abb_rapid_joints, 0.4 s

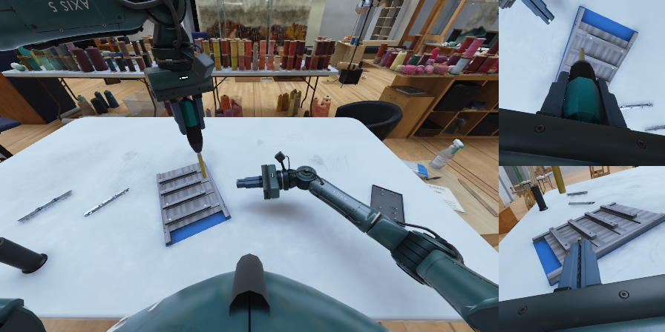R joints 40 27 -53 82 -53 51 -84, 480 30 84, 0 99 -13, 100 0 0, 2. L joints 122 31 -103 89 -62 95 -88, 464 134 302, -1 0 -100, -58 81 1, 33. Torso joints 317. Base. Head 0 42. Camera 113 0 491, 74 0 -67, 0 -100 0
T_ROB_R: MoveAbsJ [40.0,27.4,-53.4,82.0,-53.1,50.8,-83.5], vmax, fine, tool0;
T_ROB_R: g_MoveTo 1.6;
T_ROB_L: MoveAbsJ [122.5,30.9,-103.1,89.2,-62.0,95.3,-88.2], vmax, fine, tool0;
T_ROB_L: g_MoveTo 33.4;
Set_torso [316.6];
Set_base [0.0,0.0,0.0];
Set_head [0.1,42.0];

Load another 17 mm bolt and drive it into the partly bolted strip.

T_ROB_R: MoveAbsJ [40.0,27.5,-53.4,82.2,-53.1,50.8,-83.4], vmax, fine, tool0;
T_ROB_R: g_MoveTo 0.1;
T_ROB_L: MoveAbsJ [120.1,16.9,-101.8,78.8,-61.0,93.3,-85.5], vmax, fine, tool0;
T_ROB_L: g_MoveTo 0.2;
